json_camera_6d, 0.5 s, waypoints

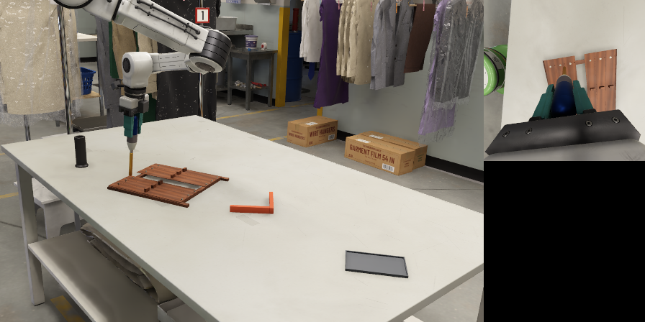R -357 -97 1694, -14 90 41, 42 -32 85, 34. Base. Camera 644, 3 -95 -32
{"arm": {"position": [-0.357, -0.097, 1.694], "rotation": [-0.897, -0.291, 0.333, 0.420, -0.322, 0.849], "gripper": 0.034}, "base": [0.000, 0.000, 0.000]}

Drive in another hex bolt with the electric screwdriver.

{"arm": {"position": [-0.378, -0.102, 1.698], "rotation": [-0.908, -0.159, 0.387, 0.418, -0.275, 0.866], "gripper": 0.000}, "base": [0.000, 0.000, 0.000]}
